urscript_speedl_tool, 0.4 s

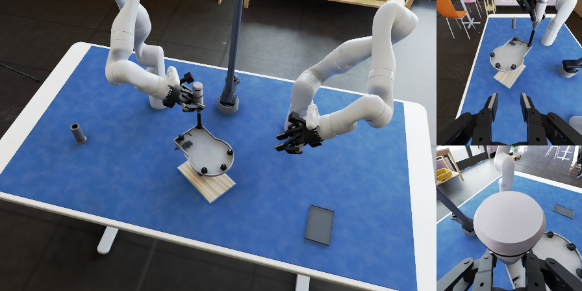R -61 973 900, 74 64 20, 27 -1 -96, 35. L 230 959 714, -69 70 17, 24 0 97, 39. Camera 1309, 1 81 59, 100 -2 0

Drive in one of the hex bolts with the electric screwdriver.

speedl(in_tool([-0.006, -0.001, 0.006, 0.00, 0.00, 0.00]), a=5) # right
rq_move(255) # right
speedl(in_tool([0.000, 0.000, 0.000, 0.00, 0.00, 0.00]), a=5) # left
rq_move(140) # left
